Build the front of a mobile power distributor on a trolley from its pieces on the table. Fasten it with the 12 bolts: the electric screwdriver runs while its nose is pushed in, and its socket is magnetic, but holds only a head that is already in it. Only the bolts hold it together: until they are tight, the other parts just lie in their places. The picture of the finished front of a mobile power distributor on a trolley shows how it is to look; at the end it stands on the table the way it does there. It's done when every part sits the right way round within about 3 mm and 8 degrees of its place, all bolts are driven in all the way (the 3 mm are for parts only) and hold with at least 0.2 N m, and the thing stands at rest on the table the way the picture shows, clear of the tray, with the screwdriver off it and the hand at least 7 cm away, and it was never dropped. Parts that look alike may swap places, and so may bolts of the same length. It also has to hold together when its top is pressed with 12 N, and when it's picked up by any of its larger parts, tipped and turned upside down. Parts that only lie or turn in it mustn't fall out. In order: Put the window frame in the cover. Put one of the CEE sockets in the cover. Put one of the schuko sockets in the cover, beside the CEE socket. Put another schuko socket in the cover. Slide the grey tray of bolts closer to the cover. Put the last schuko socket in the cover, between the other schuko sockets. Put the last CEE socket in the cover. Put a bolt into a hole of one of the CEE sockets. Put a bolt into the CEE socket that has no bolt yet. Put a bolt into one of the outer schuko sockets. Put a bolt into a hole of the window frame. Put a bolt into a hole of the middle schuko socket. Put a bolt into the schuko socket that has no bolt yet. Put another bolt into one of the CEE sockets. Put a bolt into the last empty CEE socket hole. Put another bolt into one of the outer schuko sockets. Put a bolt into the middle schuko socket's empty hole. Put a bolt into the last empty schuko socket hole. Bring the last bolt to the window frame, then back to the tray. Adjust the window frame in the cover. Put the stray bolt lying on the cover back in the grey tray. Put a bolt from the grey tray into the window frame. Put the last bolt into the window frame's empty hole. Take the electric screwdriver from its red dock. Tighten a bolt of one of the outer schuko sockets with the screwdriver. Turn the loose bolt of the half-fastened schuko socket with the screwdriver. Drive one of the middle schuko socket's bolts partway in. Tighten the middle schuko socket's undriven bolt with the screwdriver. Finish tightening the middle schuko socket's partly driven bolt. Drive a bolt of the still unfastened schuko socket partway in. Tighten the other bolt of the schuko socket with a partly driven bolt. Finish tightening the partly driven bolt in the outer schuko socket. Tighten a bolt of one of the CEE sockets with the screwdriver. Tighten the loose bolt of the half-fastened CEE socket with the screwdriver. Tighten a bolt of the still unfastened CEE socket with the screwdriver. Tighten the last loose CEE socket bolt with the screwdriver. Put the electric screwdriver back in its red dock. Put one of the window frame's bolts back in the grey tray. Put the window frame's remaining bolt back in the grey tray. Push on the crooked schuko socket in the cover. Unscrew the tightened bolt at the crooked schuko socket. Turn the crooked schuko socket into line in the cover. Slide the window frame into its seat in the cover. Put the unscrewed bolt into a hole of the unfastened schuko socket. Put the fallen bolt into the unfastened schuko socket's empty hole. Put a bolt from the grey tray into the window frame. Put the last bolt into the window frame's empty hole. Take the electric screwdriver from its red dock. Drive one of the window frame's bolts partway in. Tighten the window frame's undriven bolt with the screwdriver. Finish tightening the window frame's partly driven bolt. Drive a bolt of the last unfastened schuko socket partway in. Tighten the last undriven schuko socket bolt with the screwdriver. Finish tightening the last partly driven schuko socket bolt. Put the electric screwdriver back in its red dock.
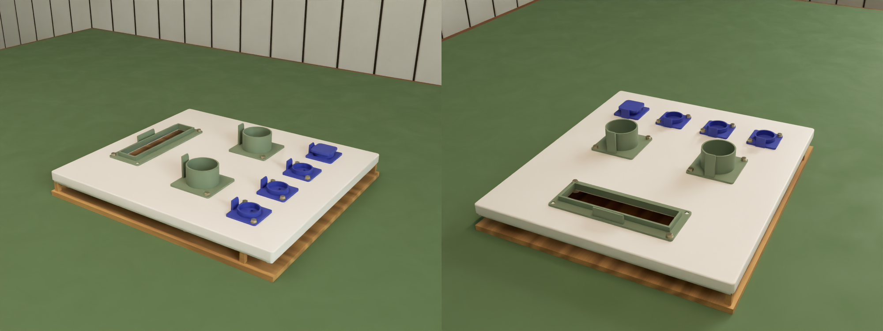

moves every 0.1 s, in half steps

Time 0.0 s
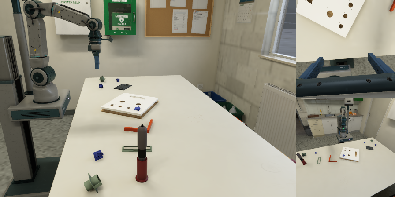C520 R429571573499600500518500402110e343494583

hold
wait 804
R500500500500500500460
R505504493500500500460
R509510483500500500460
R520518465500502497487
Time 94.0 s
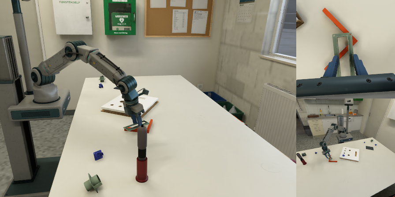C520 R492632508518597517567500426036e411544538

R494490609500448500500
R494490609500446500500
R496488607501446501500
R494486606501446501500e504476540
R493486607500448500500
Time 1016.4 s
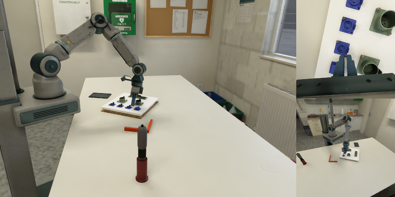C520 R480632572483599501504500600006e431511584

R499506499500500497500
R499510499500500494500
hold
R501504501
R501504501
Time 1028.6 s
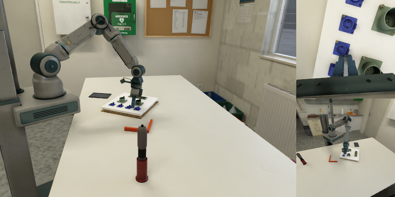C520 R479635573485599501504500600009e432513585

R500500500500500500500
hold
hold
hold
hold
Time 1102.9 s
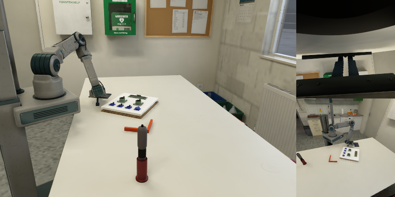C520 R409642641477543587403500475006e386540618

hold
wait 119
R500496500
R501492499
R504486499499502501500
R506480495496506501500
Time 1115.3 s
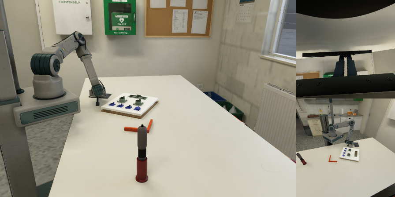C520 R409640641477543587403500475006e386538618

R516476485489516500500e470468495
R528478474482526498500e446464495
R538482462473538498500
R549486450463550499500
R555488438459558503500
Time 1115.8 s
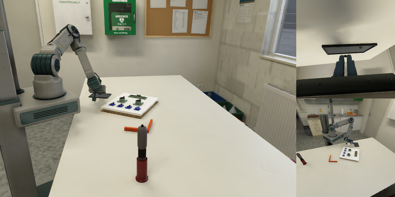C520 R417635633500560580400498502006e376526614

R558490433456560505500
R558492430456560511500
R557492429457560515500
R554492426460560521500e549414444
R552492427462560524500
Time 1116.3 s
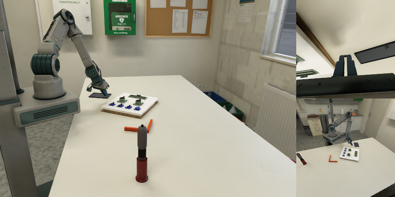C520 R431633615526586545415497553006e377504603

R545492440469552523500
R533492456477538519500
R522492468482528516500
R518492470487526515500
R518492470489526515500
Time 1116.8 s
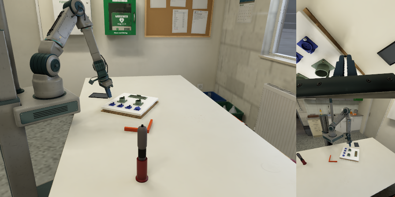C520 R439631604521596518439499580006e399491587

R517492474491524514500
R519492477492522512500
R516494479494520514500e595500412
R515494478492520515500
R512496478492522515500e558508441
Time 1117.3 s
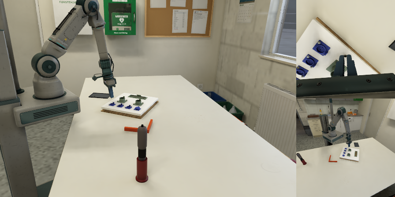C520 R443629597512599507457499590006e424489564

R517494471494528520500e553510443
R526492457492542529500
R532492449490550536500
R532498452493548537500
R521508464496538528500
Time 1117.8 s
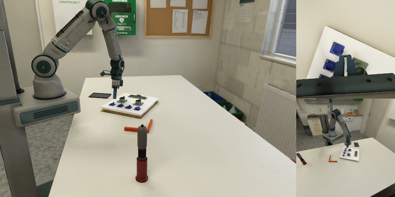C520 R450627587488599500492499600006e440494545

R512518478498524518500
R508524488500514511500
R504522496
R501516499
hold
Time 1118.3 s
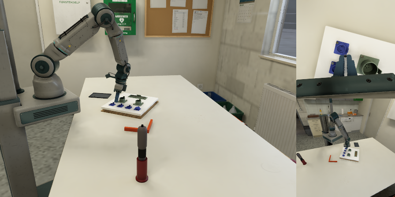C520 R452632584478598501504500600006e447500540

hold
hold
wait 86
R501502499
R501506499499500499500
R500508497
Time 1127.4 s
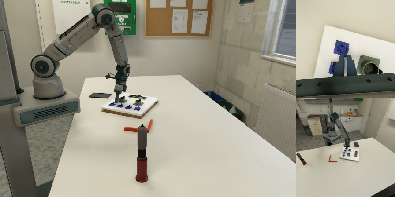C520 R452633584479598501504500600006e447501541

R499508499
R500506500
R500504500
R500504500
hold
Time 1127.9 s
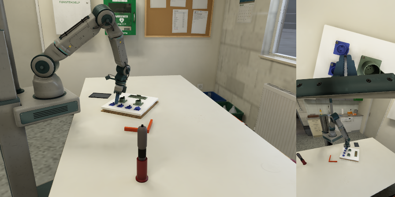C520 R452634584479598501504500600006e448502542

hold
hold
R501500499
hold
hold
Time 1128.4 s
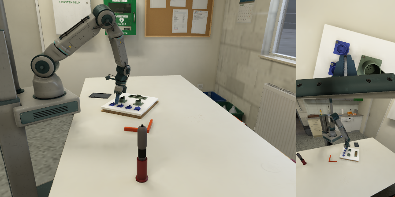C520 R452634584479598501504500600006e448502542

R499502501
hold
hold
hold
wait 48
R500502500
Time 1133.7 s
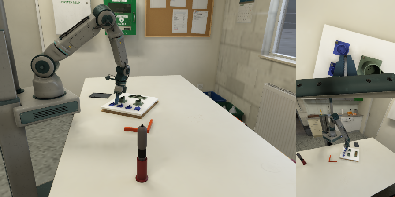C520 R452635584479598501504500600006e448502542

R500504500501500499500
hold
R500502500
R499502501
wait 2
R500504500
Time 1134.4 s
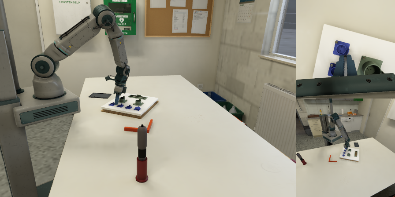C520 R452635584480598501504500600006e448502542

hold
hold
hold
hold
hold
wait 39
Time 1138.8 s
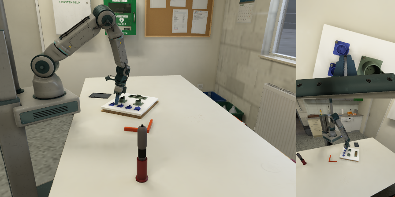C520 R452635584479598501504500600006e448502542

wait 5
R500502500500500500515
R500502500500500500506
hold
hold
hold
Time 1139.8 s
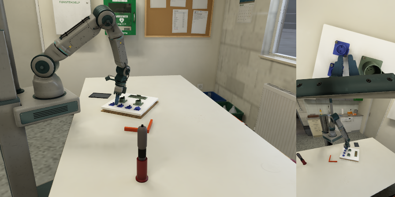C520 R452635584479598501504500600012e448502542

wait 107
R500498500
hold
R500494500
R500490500
R497484503
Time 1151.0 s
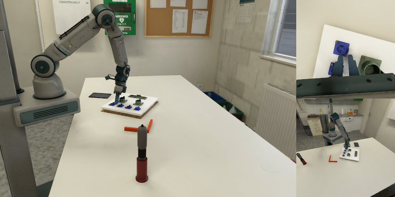C520 R452634584479598501504500600012e448501542

R494478505500504500500
R487474518499512499500
R476476530500522497500
R460484551499536496500
R448494567499548493500
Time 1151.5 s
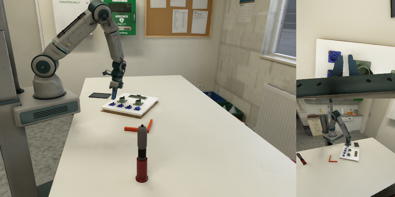C520 R445629592482598504524500597012e442496545

R439500578498554491500
R436502581496558493500
R437502580496560493500
R437506580495560491500
R435508579493560493500
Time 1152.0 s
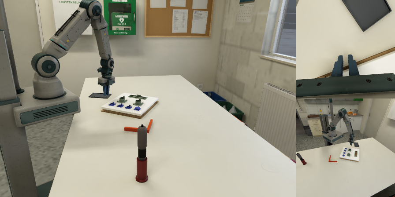C520 R429630613493600507570500572012e425492569

R436508578493560493500e401504594
R436506578493560495500
R435506579493560495500
R435510574492558497500
R438512568492554497500
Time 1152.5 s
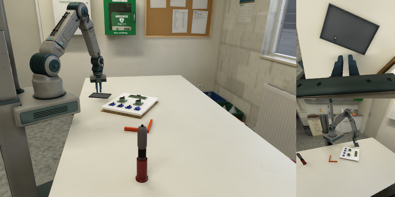C520 R413632633499600502596500526012e401495590

R448512556494544497500
R461514544496532498500
R476516527497520500500
R490514512497510500500
R496508504500504500500
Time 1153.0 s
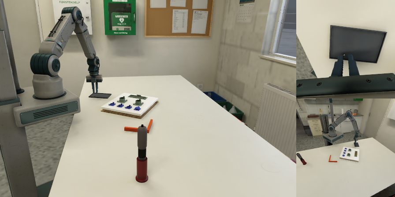C520 R405636642501600498600500505012e389501599

hold
R500502500
hold
hold
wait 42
R499504499500496500500
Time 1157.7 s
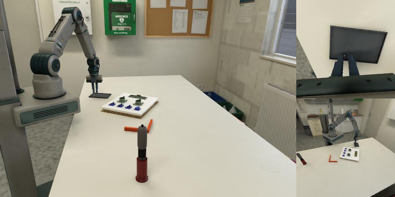C520 R405636642500600499600500504012e389502599

R496510498500490500500
R496520498500484500500
R496526498500480500500
R497526497500486500500
R499520499500494500500
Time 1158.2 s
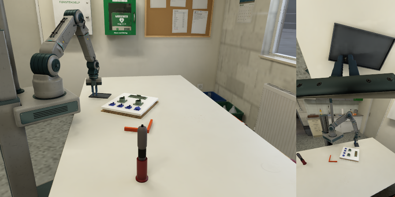C520 R404642641501600499599500517012e391505601

R500514500
R500510500
hold
hold
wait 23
R500500500500500500497
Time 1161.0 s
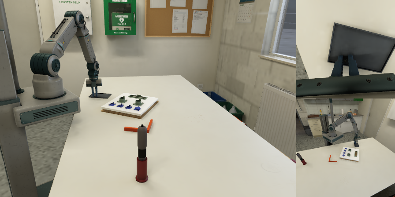C520 R404643641501600499599500517012e391506602

R500500500500500500507
R500500500500500500497
hold
hold
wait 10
R500498500
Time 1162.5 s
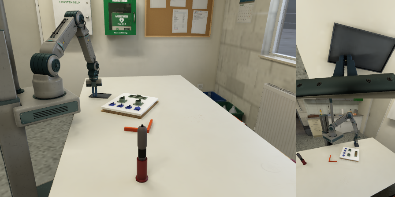C520 R404643641501600499599500517006e391506602

R500494500
R499490501500494500500
R499488501500488500500
R499488501500478500500
R497490503500466500500
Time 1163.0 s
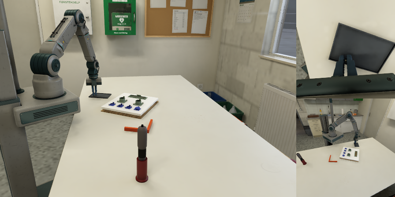C520 R404641642501600499596500529006e392505601

R497492506500452500500e507496496
R497496508500440500500
R497500508500436500500
R498504507500440500500
R498506507500450500500
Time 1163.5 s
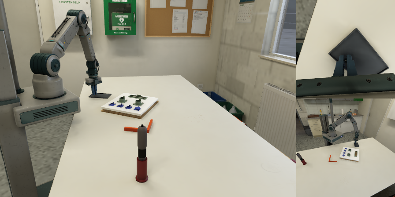C520 R403640643501600499569500572006e395505600

R498508504500462500500
R499510501500476500500
R500512500
R500510500500498500500
R500506500
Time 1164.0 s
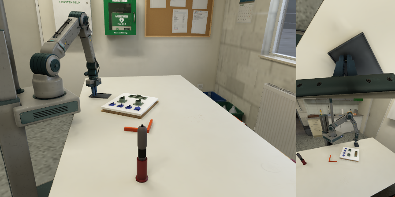C520 R402643644501600499557500582006e398507601

R500502500
hold
hold
hold
R500500500
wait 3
R500500500500498500506
hold
R500500500500500500500
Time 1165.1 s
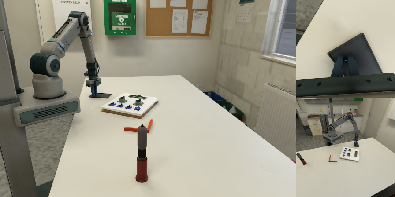C520 R402643644501600499557500582012e398507601

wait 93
R500498500
R500496500
R500490500
R499486499
R499480499497500497500
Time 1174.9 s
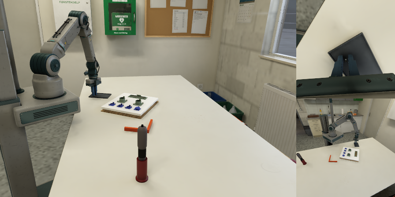C520 R402642644501600499557500582012e397506601

R497478500493500490500
R493478504485500478500
R487482507477500467500
R487486509469500455500
R485490511464500446500
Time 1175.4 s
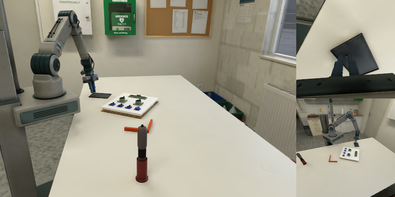C520 R400637645523596484557500582012e378507605

R484490512461498443500
R482488513460498442500e384600536
R482488513461500440500
R480492513463500442500
R481496512468500451500
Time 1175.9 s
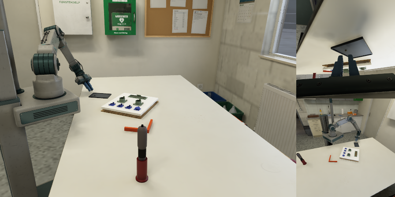C520 R396634648564563456557499582012e351532614

R487502509475500464500
R491506505484500477500
R496510501491500487500
hold
hold
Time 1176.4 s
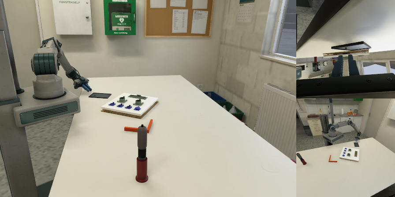C520 R393636650574543449557499582012e346548616

R500500500
hold
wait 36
R506502497
R512506492
R522512485
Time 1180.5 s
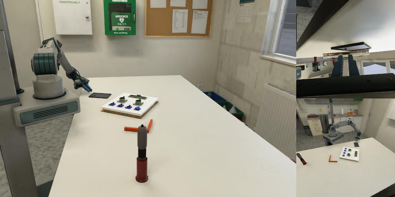C520 R395636649574543449557499582012e346548616

R532516479
R536516477
R535516479
R526514484
R519512488
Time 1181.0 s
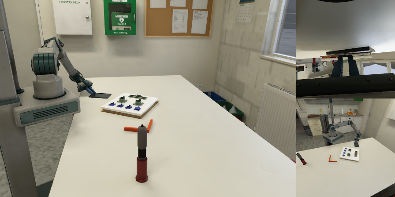C520 R403640644574543449557499582012e349548616

R512508492
R507506493
hold
hold
hold
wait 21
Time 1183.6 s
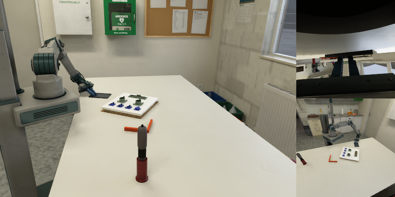C520 R404642643574543449557499582012e349548617

R501500499499500499488
hold
hold
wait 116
R500496500
R501490501501500501500
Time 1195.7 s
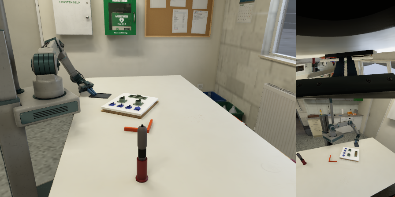C520 R404641643575542449557499582006e349548617

R503482503504498504500
R508478503505496509500
R515482505511488520500
R524488508517482533500
R532494511524476546500
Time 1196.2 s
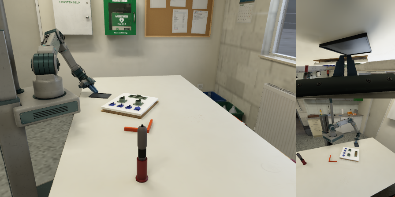C520 R408637644570560461548501588006e352535615

R539498516527470556500
R545500516524464562500
R548498513520458563500
R558496509515454560500
R565490505511450556500e665446449
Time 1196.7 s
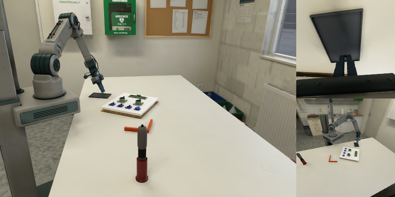C520 R419637647540591491518502598006e381510606

R576486500505442547500
R582482498500436538500
R591478489497432530500
R597478481496430520500
R602478474495430515500
